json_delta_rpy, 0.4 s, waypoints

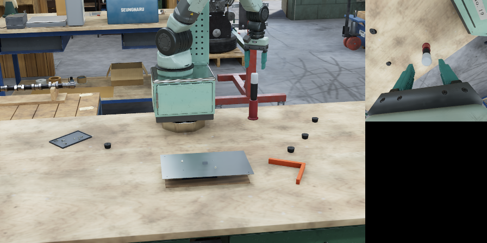R -22 321 249, 0 0 -100, -51 -86 0, 62. Camera 2013 -197 838, -92 9 -38, 10 99 -2

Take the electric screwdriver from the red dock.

{"arm": {"position": {"x": -0.2, "y": -0.9, "z": -6.3}, "rotation": {"roll": 0.2, "pitch": 0.3, "yaw": 0.3}}}
